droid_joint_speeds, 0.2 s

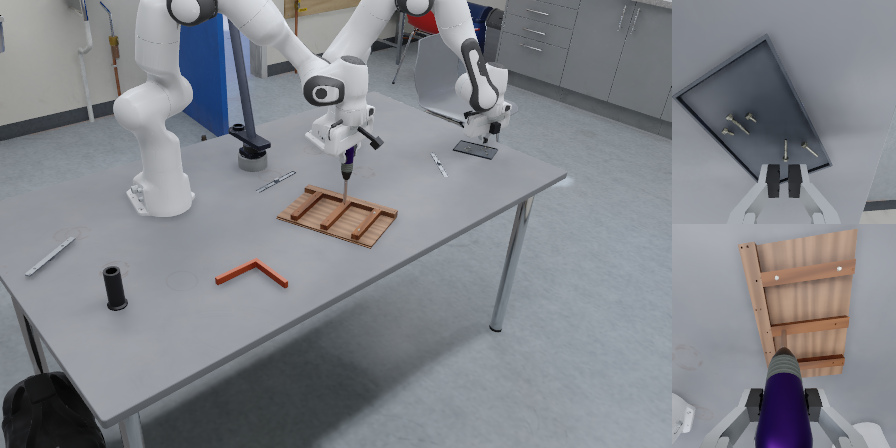R joints 21 12 28 128 -8 42 40, 420 44 191, 1 0 -100, 24 -97 0, 35. L joints -23 29 -21 131 25 24 108, 416 744 45, 0 1 -100, 13 99 1, 7. Camera 1582 -1088 986, -61 58 -54, 67 74 4

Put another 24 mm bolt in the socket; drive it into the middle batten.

[0.00, 0.00, 0.00, 0.00, 0.00, 0.00, 0.00, 1.00, 0.00, 0.00, 0.00, 0.00, 0.00, 0.00, 0.00, 0.89]
